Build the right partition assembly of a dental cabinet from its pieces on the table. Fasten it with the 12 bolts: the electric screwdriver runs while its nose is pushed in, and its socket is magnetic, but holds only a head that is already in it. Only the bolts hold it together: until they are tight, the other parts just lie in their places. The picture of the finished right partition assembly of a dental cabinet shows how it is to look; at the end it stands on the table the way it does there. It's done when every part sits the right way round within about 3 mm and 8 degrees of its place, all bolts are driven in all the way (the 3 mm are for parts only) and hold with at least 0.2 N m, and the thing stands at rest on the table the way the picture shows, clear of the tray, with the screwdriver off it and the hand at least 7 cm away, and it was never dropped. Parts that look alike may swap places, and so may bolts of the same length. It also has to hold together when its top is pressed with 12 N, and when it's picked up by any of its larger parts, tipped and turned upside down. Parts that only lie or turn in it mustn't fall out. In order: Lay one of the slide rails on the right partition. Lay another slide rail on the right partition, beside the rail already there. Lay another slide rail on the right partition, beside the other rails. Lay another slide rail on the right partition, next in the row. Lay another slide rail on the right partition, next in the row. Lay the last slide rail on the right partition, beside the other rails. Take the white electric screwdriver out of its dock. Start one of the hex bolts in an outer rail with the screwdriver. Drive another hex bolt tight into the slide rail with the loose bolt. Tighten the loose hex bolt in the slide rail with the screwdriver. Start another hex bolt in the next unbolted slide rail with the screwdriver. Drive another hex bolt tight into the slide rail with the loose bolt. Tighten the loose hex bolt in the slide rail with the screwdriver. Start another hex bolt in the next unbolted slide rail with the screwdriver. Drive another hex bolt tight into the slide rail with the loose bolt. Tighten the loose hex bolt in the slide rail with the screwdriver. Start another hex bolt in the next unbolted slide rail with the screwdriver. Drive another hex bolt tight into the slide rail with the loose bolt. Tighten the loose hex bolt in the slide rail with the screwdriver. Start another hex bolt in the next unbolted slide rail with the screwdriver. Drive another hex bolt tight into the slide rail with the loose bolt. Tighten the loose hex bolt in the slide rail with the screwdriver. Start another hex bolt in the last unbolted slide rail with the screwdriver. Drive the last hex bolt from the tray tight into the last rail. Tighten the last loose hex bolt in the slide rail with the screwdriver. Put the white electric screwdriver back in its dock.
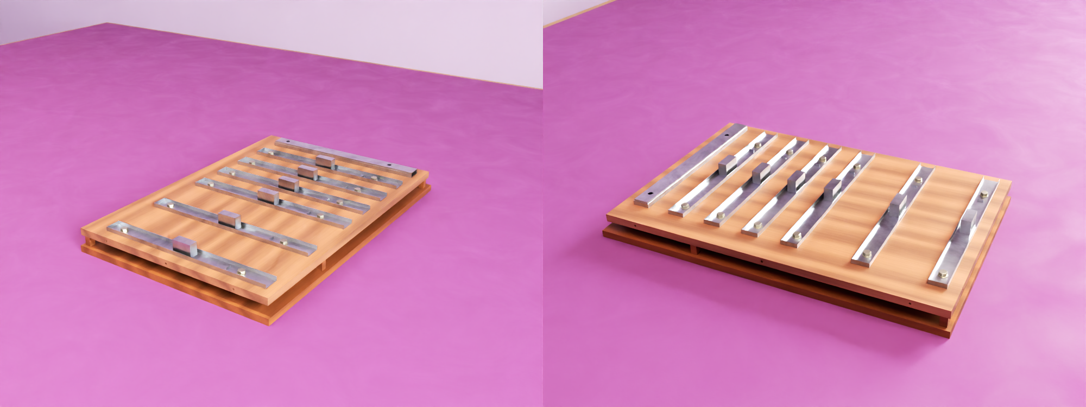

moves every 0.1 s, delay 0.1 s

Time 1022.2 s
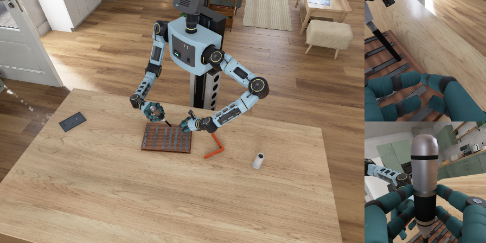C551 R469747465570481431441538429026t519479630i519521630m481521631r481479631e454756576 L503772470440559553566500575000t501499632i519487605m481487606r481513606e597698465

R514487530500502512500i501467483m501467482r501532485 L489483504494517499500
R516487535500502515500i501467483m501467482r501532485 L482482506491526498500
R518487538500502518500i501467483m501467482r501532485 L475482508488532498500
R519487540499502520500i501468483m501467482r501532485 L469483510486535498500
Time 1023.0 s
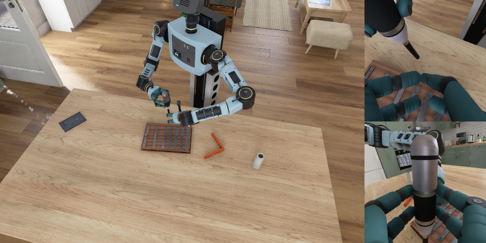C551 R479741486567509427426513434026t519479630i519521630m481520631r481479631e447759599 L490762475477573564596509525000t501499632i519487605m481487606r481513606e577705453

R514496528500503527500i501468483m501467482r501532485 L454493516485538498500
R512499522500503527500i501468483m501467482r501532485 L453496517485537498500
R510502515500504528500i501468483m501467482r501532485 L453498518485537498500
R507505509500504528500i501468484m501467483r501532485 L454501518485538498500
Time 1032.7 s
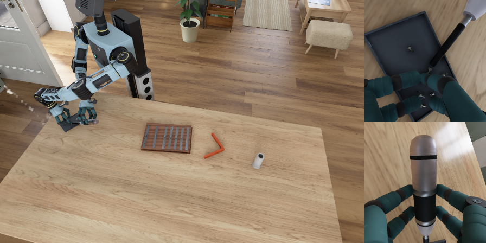C551 R358775475507561421450433445026t519478630i519520631m481521631r481479630e321757586 L321789488537591484523474406000t501499633i519487605m481487606r481513606e370714481

Ri501469484m501467483r501532484 Lt499501500
Ri501469484m501467483r501532484
R500499500i501469484m501467483r501532484
R499499500i501469484m501467483r501532484
Ri501469484m501467483r501532484 L501504500
Ri501469484m501467483r501532484
Ri501469484m501467483r501532484
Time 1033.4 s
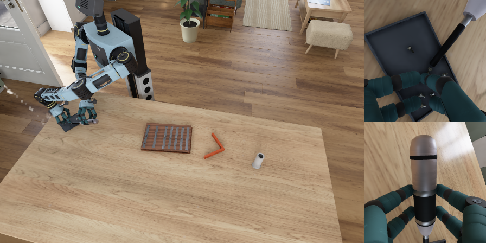C551 R358775475507561421450433445026t519478630i519520631m481521631r481479630e321757586 L321789488537591484523474406000t501499633i519487605m481487606r481513606e370714481

Ri501469484m501467483r501532484 Lt499501499
Ri501469484m501467483r501532484
Ri501469484m501467483r501532484 Lt500502499
Ri501469484m501467483r501532484 Lt500501499
Ri501469484m501467483r501532484
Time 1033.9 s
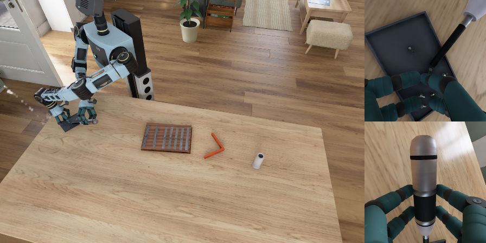C551 R358775475507561421450433445026t519478630i519520631m481521631r481479630e321757586 L321789488537591484523474406000t502500632i519487605m481487606r481513606e370714481

Ri501469484m501467483r501532484 Lt499501500
R501500500i501469484m501467483r501532484 Lt499502501
Ri501469484m501467483r501532484
R500500500i501469484m501467483r501532484
R499500500i501469485m501467484r501532485 Lt499501500
R498500500i501469485m501467484r501532485
R497500500i501469484m501467483r501532484
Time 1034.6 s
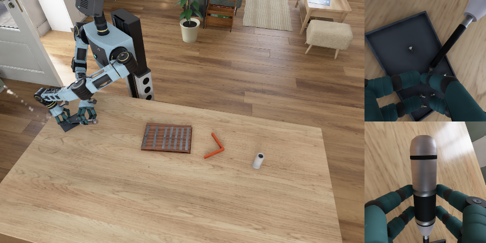C551 R358775475507561421450433445026t519478630i519520631m481521631r481479630e321757586 L321789488537591484523474406000t502500632i519487605m481487606r481513606e370714481

R497499501i501469484m501467483r501532484
R497499501i501469484m501467483r501532484 Lt498501501
Ri501469485m501467484r501532485
R498500501i501469484m501467483r501532484 Lt498500500
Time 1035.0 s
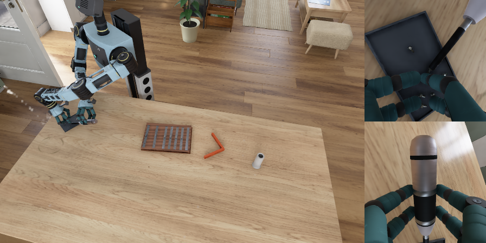C551 R357775475507561421450433445026t519478630i519520631m481521631r481479630e320757587 L321789488537591484523474406000t501500632i519487605m481487606r481513606e370714481

R498500501i501469484m501467483r501532484 Lt499499500
R497500501i501469484m501467483r501532484
R497500501i501469484m501467483r501532484
R497500501i501469485m501467484r501532485
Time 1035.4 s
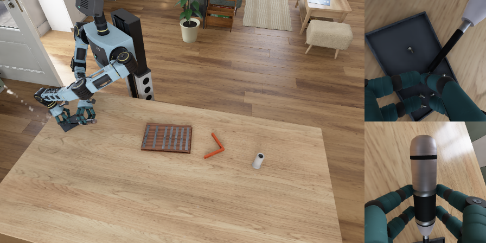C551 R356774476507561421450433445026t519478630i519520631m481521631r481479630e320756587 L321789488537591484523474406000t501499633i519487605m481487606r481513606e370714481

Ri501469484m501467483r501532484 Lt499499499
Ri501469484m501467483r501532484
R498500501i501469484m501467483r501532484
R500498500i501469484m501467483r501532484 Lt500500499
R501496500i501469484m501467483r501532484 L500500500t499502500
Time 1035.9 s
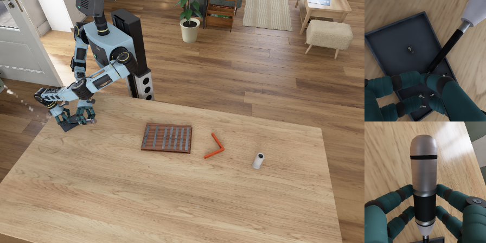C551 R356774476507561421450433445026t519478630i519520631m481521631r481479630e319756587 L321789487537591484523474406000t501499632i519487605m481487606r481513606e370714481

R503493499i501469484m501467483r501532484e499499496 L500493500
R504490499i501469484m501467483r501532484 L500491500500500500500
R506487500499500500500i501469484m501467483r501532484 L501491500t500501500
R506489501i501469484m501467483r501532484 Lt500499500
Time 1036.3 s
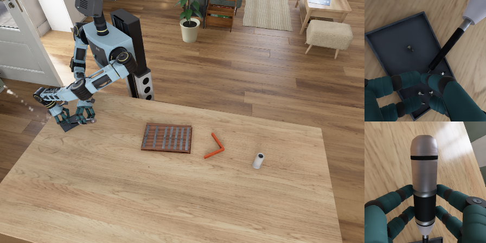C551 R356772475507561421449434445026t519479630i519520631m481521631r481479631e319756586 L320788487537591484523474406000t501500633i519487605m481487606r481513606e370713480

R504492501i501469484m501467483r501532484
Ri501469484m501467483r501532484 L501499501
Ri501469484m501467483r501532484
Ri501469484m501467483r501532484
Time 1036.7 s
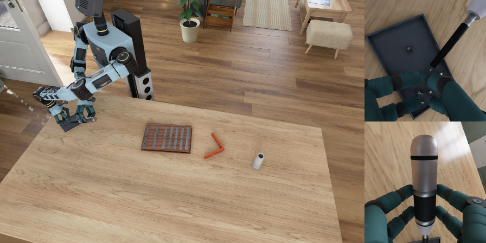C551 R357770475507560420450433445026t519479630i519520631m481521631r481479631e320756586 L320787487537591484523474406000t501500633i519487605m481487606r481513606e370713480

Ri501469484m501467483r501532484
Ri502469484m501467483r502532484
Ri502469484m502467483r502532484
Ri502469484m502467483r502532484
Ri502469484m502467483r502532484
Ri502469484m502467483r502532484
Ri502469484m502467483r502532484
Ri502469484m502467483r502532484
Ri502469484m502467483r502532484
Rt499520492i502469484m502467483r502532484
Ri502469484m502467483r502532484
Ri502469484m502467483r502532484
Ri502469484m502467483r502532484
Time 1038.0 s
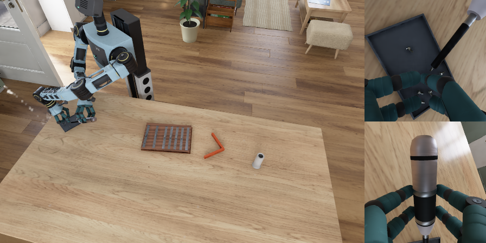C551 R357770475507560420450433445026t518479630i519520631m481521631r481479631e320756586 L320787487537591484523474406000t501499633i519487605m481487606r481513606e370713480

Ri502469484m502467483r502532484
Ri502469484m502467483r502532484
Ri502469484m502467483r502532484
Ri501469484m501467483r502532484
Ri501469484m501467483r501532484
Ri501469484m501467483r501532484
Ri501469484m501467483r501532484
Ri501469484m501467483r501532484
Ri501469484m501467483r501532484
Ri501469484m501467483r501532484
Ri501469484m501467483r501532484
Ri501469484m501467483r501532484
Ri501469484m501467483r501532484
Ri501469484m501467483r501532484
Ri501469484m501467483r501532484
Ri501469484m501467483r501532484
Ri501469484m501467483r501532484
Ri501469484m501467483r501532484
Ri501469484m501467483r501532484
Ri501469484m501467483r501532484
Ri501469484m501467483r501532484
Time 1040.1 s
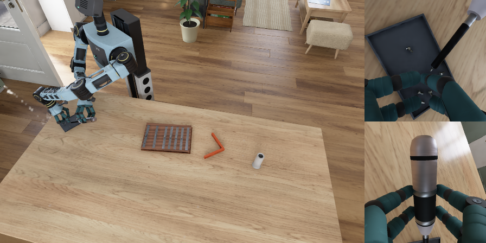C551 R357770475507560420450433445026t518479630i519520631m481521631r481479631e320756586 L320787487537591484523474406000t501499633i519487605m481487606r481513606e370713480

Ri501469484m501467483r501532484
Ri501469484m501467483r501532484
Rt501520492i501469484m501467483r501532484
Ri501469484m501467483r501532484
Ri501469484m501467483r501532484
Ri501469484m501467483r501532484
Ri501469484m501467483r501532484
Ri501469484m501467483r501532484
Ri501469484m501467483r501532484
Ri501469484m501467483r501532484
Ri501469484m501467483r501532484
Ri501469484m501467483r501532484
Ri501469484m501467483r501532484
Ri501469484m501467483r501532484
Ri501469484m501467483r501532484
Ri501469484m501467483r501532484
Ri501469484m501467483r501532484
Ri501469484m501467483r501532484
Ri501469484m501467483r501532484
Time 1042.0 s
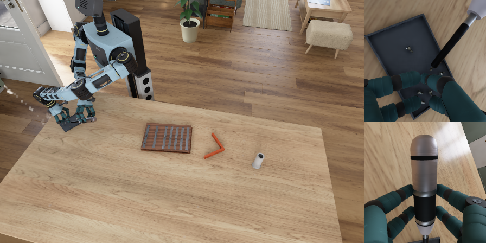C551 R357770475507560420450433445026t519479630i519520631m481521631r481479631e320756586 L320787487537591484523474406000t501499633i519487605m481487606r481513606e370713480

Ri501469484m501467483r501532484
Ri501469484m501467483r501532484 L501498500
R501495501i501469484m501467483r501532484 L501494500
R501492501i501469484m501467483r501532484 L500490496
R501488501i501469484m501467483r501532484 L498489485
R501484500i501469484m501467483r501532484 L498489471
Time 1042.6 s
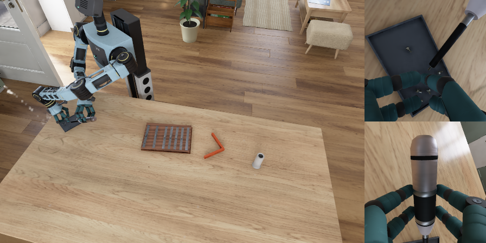C551 R357769475507560420450433445026t519479630i519520631m481521631r481479631e320756585 L320785487537591484523474406000t501499633i519487605m481487606r481513606e370712479

R501477500i501469484m501467483r501532484 L502490457
R500470500i501469484m501467483r501532484 L509491447e510491480
R501462500i501469484m501467483r501532484 L518492442
R501456500i501469484m501467483r501532484e494492478 L527493442
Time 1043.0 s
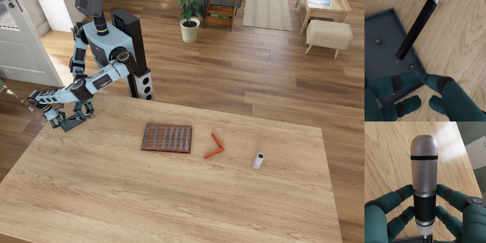C551 R357761475507560420449433445026t519479630i519520631m481520631r481479631e319755583 L321782472537591484524474406000t501499633i519487605m481487606r481513606e372710475

R501453500i501469484m501467483r501532484 L535493445
R501452500i501468484m501467483r501532484 L540493448e536490459
R501454501i501469484m501467483r501532484 L545494453
R502458502i501469484m501467483r501532484 L549495458
